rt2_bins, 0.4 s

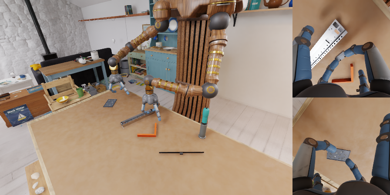R 520 -437 139, 0 0 -100, 100 8 0, 48, tips 0 -34 163, 144 0 159, 0 34 163, -140 0 163. L 492 -34 57, 0 0 -100, -98 21 0, 33, tips 0 26 163, 116 0 177, 0 -26 164, -115 0 177. Base. Camera 1161 658 737, -59 -65 -49, -71 70 -7

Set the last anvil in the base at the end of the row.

0 128 128 128 128 128 128 192 128 128 128 128 128 128 128 128 128 128 128 128 114 90 127 127 130 130 232 128 128 128 128 128 128 128 128 128 128 128 128 128 128 128
